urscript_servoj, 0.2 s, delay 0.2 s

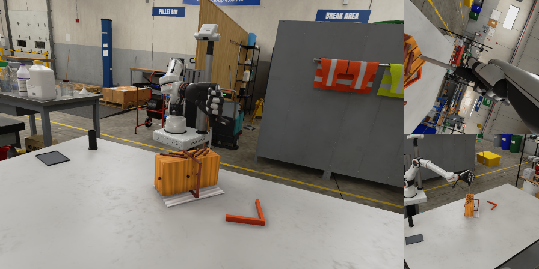R joints -36 30 75 -74 -65 20, 588 643 321, 55 79 -28, -80 59 9, 0, tips 92 136 113, 31 50 89, 8 54 78, -17 56 80, -41 61 67. Torso joints 357. Base. Camera 1332 1049 503, -81 -51 -30, -56 82 10
servoj([-0.6306, 0.5210, 1.3107, -1.2878, -1.1276, 0.3484])
rq_move(255)
set_thumb([0.092, 0.136, 0.113])
set_index([0.031, 0.050, 0.089])
set_middle([0.008, 0.054, 0.078])
set_ring([-0.017, 0.056, 0.080])
set_little([-0.041, 0.061, 0.067])
set_torso([0.357])
set_base([0.000, 0.000, 0.0000])

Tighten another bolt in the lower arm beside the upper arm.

servoj([-0.6113, 0.5922, 1.1929, -1.2887, -1.2859, 0.4489])
set_thumb([0.092, 0.136, 0.114])
set_index([0.032, 0.051, 0.087])
set_middle([0.008, 0.056, 0.078])
set_ring([-0.018, 0.059, 0.078])
set_little([-0.041, 0.061, 0.068])
